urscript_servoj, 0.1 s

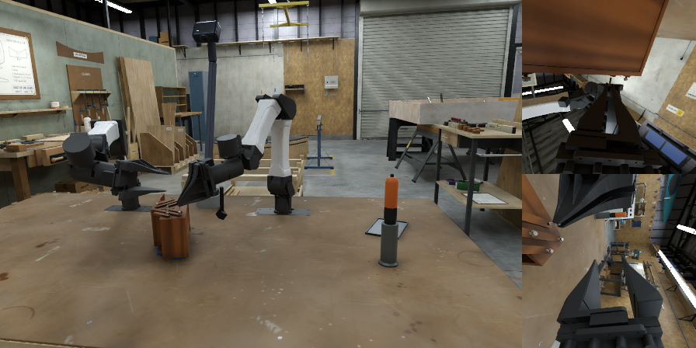R joints 21 50 47 30 19 46, 497 52 216, -10 97 -20, -15 19 97, 40. L joints 24 -4 141 -37 69 -4, 433 70 142, 69 -70 -17, 71 70 1, 6. Camera 1331 450 419, -96 -17 -21, -17 99 -3
servoj([0.3668, 0.8782, 0.8245, 0.5263, 0.3353, 0.8111]) # right
rq_move(118) # right
servoj([0.4171, -0.0635, 2.4653, -0.6473, 1.1987, -0.0728]) # left
rq_move(236) # left

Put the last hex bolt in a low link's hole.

servoj([0.4171, -0.0545, 2.4653, -0.6473, 1.1987, -0.0728]) # left
rq_move(255) # left
